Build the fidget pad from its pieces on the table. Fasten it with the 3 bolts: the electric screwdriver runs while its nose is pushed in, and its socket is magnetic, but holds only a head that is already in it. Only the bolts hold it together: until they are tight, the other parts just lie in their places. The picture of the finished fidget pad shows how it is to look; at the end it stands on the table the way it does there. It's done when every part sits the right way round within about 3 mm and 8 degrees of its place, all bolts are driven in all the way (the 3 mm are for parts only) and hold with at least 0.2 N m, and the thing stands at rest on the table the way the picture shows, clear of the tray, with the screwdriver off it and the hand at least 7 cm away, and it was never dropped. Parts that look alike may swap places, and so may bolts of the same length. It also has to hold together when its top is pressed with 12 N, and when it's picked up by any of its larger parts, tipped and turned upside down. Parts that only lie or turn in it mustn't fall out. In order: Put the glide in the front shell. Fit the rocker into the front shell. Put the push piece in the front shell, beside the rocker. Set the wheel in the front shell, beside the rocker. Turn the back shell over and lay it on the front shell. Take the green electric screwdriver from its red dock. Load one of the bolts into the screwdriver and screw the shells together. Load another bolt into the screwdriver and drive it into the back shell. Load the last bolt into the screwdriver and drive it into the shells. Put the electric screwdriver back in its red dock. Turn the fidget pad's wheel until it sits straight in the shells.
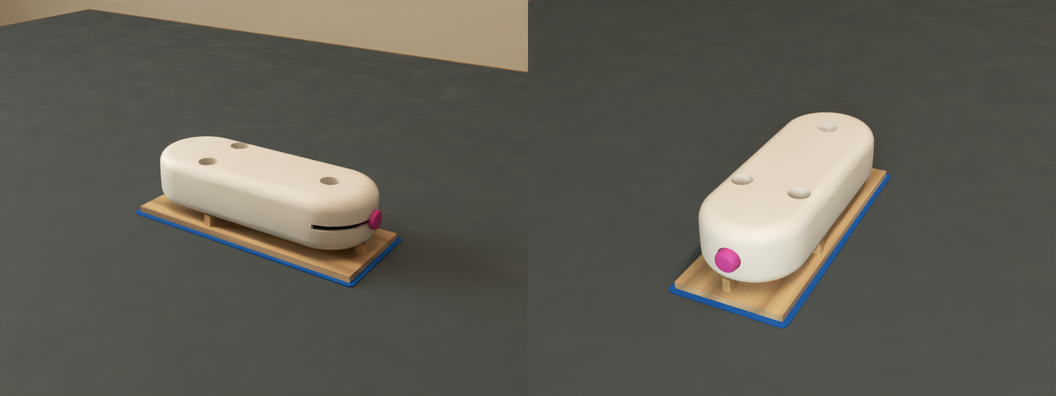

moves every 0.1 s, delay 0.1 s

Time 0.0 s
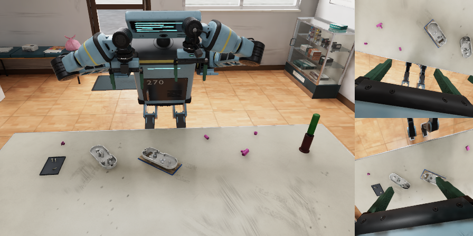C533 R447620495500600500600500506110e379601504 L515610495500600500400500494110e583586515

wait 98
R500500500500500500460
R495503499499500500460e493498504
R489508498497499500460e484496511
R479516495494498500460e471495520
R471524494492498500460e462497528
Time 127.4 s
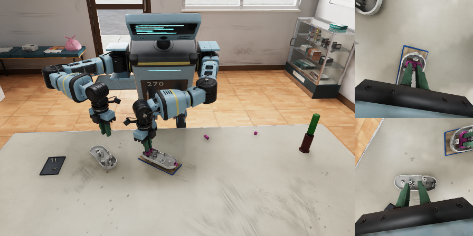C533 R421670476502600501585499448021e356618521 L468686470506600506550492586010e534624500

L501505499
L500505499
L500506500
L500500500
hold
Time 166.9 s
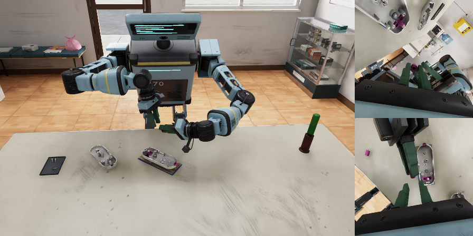C533 R478659480522597489455500411026e389613498 L483661477414526543457417465018e580646512

R506509497500500499500
R505508497
R503506498
R502505500
R501503500
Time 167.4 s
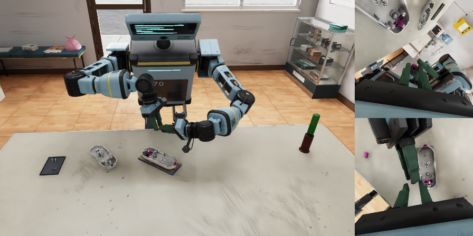C533 R480663479523597489455500411026e391616497 L483661477414526543457417465018e580646512

hold
R500500500
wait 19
R499500499
R498499499499501500495
hold
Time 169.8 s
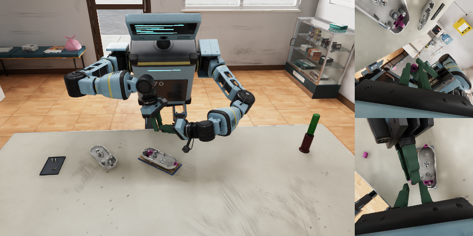C533 R480663479523597489455500411025e391616497 L483661477414526543457417465018e580646512

R500500500500500500495
hold
R500500500500500500495
R500500500
R500500500500500500496
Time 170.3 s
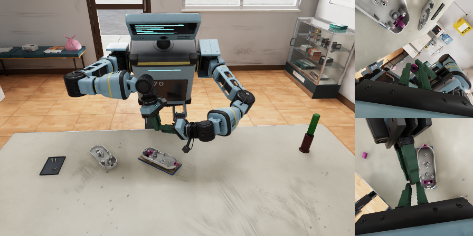C533 R480663479523597488455500411014e391616497 L483661477414526543457417465018e580646512

hold
R500500500500500500496
R500500500500500500505
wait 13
L500500500500500500515
L500500500500500500509
hold
hold
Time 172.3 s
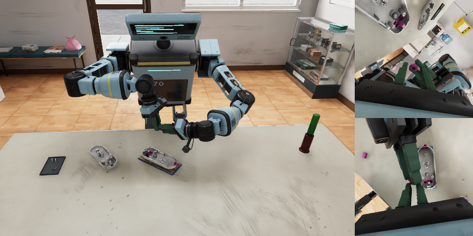C533 R480663479523597488455500411013e391616497 L483661477414526543457417465032e580646512

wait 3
L501500500
L503500499
L508498496
R499501499500500501500 L513497493
R493505498501501503500 L520494491e503502502
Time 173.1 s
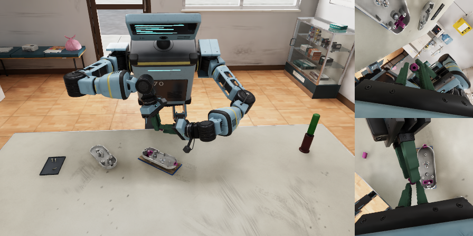C533 R480663479523597488455500411013e391616497 L485661477414526543457417465027e581646512

R486512498503502504500 L526493490
R476520497505503507500 L532495495
R468527496506504510500e490505504 L537497502
R466529494505505511500 L542501511
R467528494505505510500 L546505517
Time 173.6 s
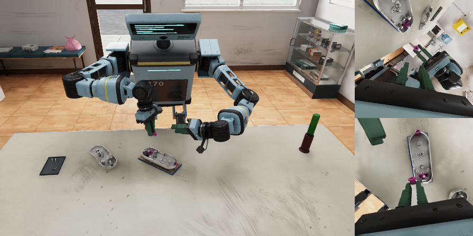C533 R470671477513599494451501413013e388618498 L500659474414526543457417465027e587645516

R475526496504503508500 L546509519
R483522497503502506500 L544508518
R492518499 L541507516500501500500e525497522
R498515499 L539506514
R500511499 L531504511
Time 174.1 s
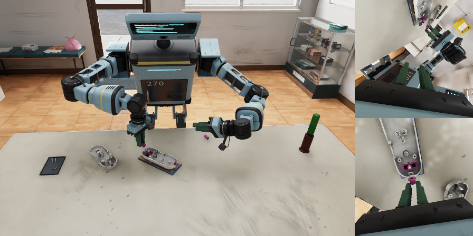C533 R459684475500600500446500416013e385623499 L523662483414526543457417465027e603646529

R501506499 L520503509
L510503505
hold
L500500500
hold
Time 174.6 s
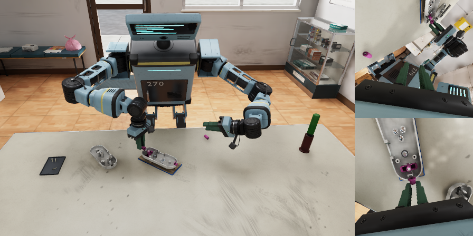C533 R459688475500600500446500416013e386624499 L533664486414526544457417465027e608645534

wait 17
R500501501
R500501502
R500502503499500499500
R501503502
R501504501
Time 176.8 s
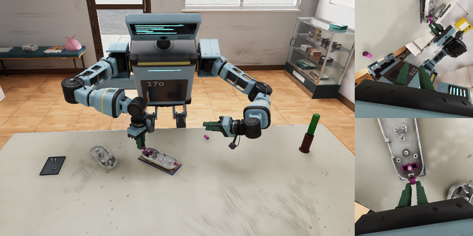C533 R459688476501600499446499416013e385625499 L533664486414526544457417465027e608645534

R501505500e501499499
R500505500
R500504500
R500503500
hold
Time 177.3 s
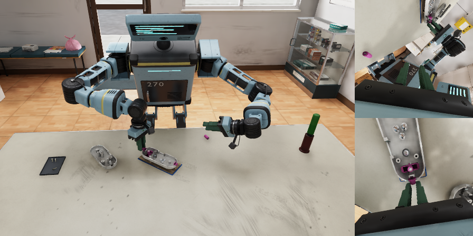C533 R459691476501600499446499416013e385625499 L533664486414526544457417465027e608645534

R500502500
R500503500
R500500500
hold
hold
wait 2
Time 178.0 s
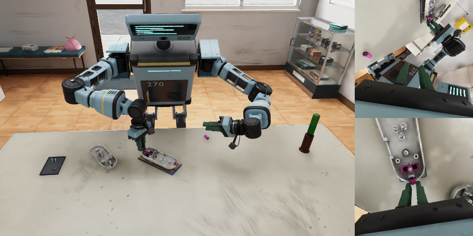C533 R459691476501600499446499416013e385625499 L533664486414526544457417465027e608645534

hold
hold
hold
hold
hold
hold
hold
hold
hold
hold
hold
hold
hold
hold
hold
hold
hold
hold
R500500500500500500514
R500500500500500500504
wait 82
R500500500500500500506
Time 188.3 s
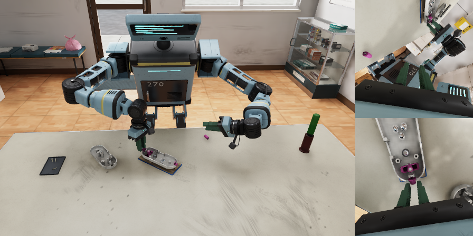C533 R459691476501600499446499416017e385625499 L533664486414526544457417465027e608645534

hold
hold
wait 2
R500499500
R500496500 L500500501500500499500
R500490501 L500503503499499496500
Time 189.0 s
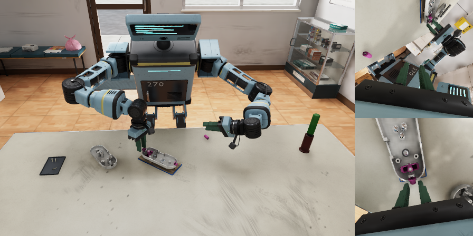C533 R459690476501600499446499416023e385625499 L533664486414526544457417465027e608645534

R500485501 L500506505498499491503
R500481501 L501511510497498484500
R500480501 L502515513497497478500
R500484501 L504518515496496474496
R500489501 L505519515495495473500
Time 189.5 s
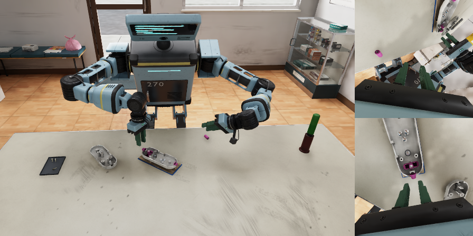C533 R459681477501600499446499416023e385622499 L534669491423551539437430467030e612641537

R499494500 L505519516494494473500
L505517516494493473500
L505516515493493473500e505484503
L505516514492493474500
L505516514492492474500
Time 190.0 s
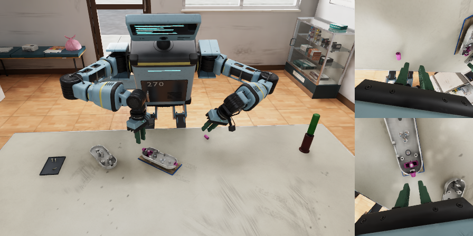C533 R459679477501600499446499416023e384620499 L537679499455586523414464464026e616633541

L505515515491491474500
L505514514491492475500
L505512512491492478500
L504509508493494484500
L503505505495496490500
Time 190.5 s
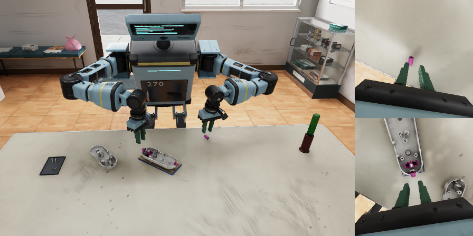C533 R459679477501600499446499416023e385620499 L539686506494600503411496454026e614631537

L501502503
hold
hold
hold
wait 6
L501500500500500499500
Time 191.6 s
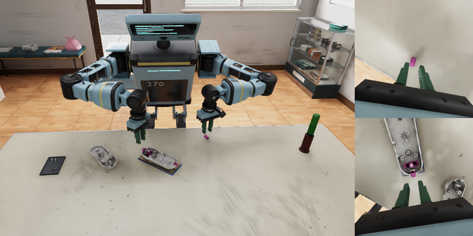C533 R459679477501600499446499416023e385620499 L540687507499600500412499452026e612631534

hold
L500500500500500500500
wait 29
L500503500
L500507500
L499512501501500499500
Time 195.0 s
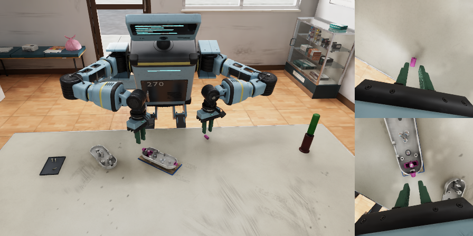C533 R459679477501600499446499416023e385620499 L540687507500600500412500452026e612631534

L499515501
L500516500
L501514499e500503500
L501511500
L500507500
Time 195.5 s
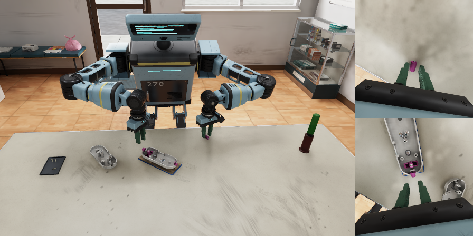C533 R459679477501600499446499416023e385620499 L540695508501600501412501452026e611635534

L500504500
hold
hold
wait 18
L500500501500499500500
L501500502499499501474
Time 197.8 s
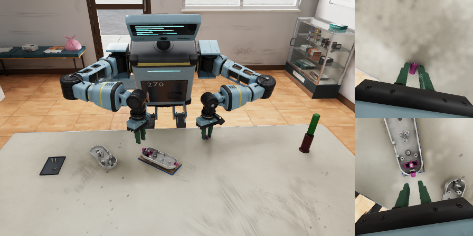C533 R459679477501600499446499416023e384620499 L540697508501600501412501452026e611635534

hold
hold
hold
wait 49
R499500500 L500499500
R493498500 L500495500
